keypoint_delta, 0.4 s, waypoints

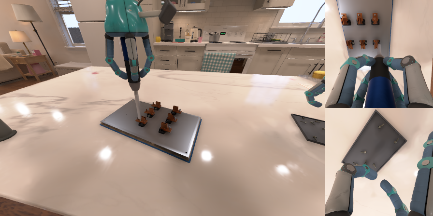R 493 186 275, -3 100 -2, -80 -1 60, 13, tips 0 -13 111, 95 0 110, 0 13 111, -96 0 108. L -69 77 262, 0 100 0, 33 0 -95, 24, tips 0 19 122, 18 0 122, 0 -18 121, -19 0 122. Base. Camera 262, 0 56 83, 100 0 0

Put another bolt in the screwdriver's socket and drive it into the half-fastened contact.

R533524507498500504506500500t500499500i502500498m500500501r500500500 L500499501495501513505501485t500473483i461498465m500539467r540498465 B500500500
